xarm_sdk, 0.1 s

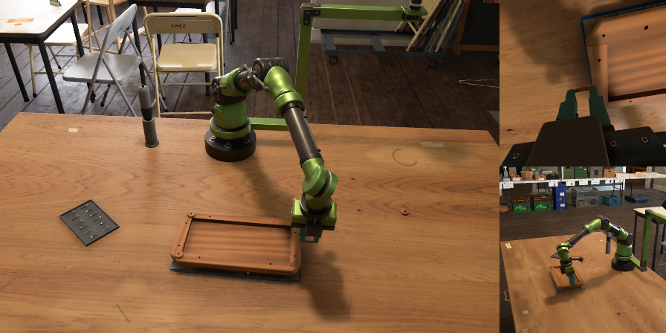R 450 233 71, -26 1 -97, -5 -100 0, 21. Camera 1166 121 830, -79 -4 -61, -6 100 1
arm.set_servo_cartesian([450.2, 232.5, 70.7, -179.9, 15.1, -2.8])
arm.set_gripper_position(194)

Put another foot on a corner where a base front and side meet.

arm.set_servo_cartesian([496.9, 209.3, 75.1, -180.0, 7.0, -2.8])
arm.set_gripper_position(158)
